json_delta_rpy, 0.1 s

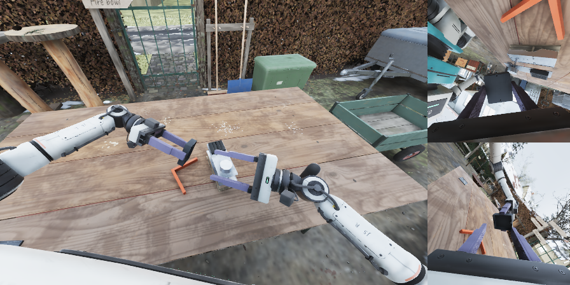R 405 43 206, 21 97 -11, 68 -6 73, 70. L 443 155 208, -20 -93 -30, 87 -3 -49, 69. Base. Head 9 47. Camera 149 12 587, 67 11 -73, 16 -99 0

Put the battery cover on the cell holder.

{"right": {"position": {"x": -1.1, "y": -20.9, "z": 3.4}, "rotation": {"roll": -7.3, "pitch": 2.2, "yaw": -0.2}}, "left": {"position": {"x": 8.3, "y": -7.3, "z": -1.9}, "rotation": {"roll": 3.8, "pitch": -5.6, "yaw": -2.6}, "grip": 0.50}}
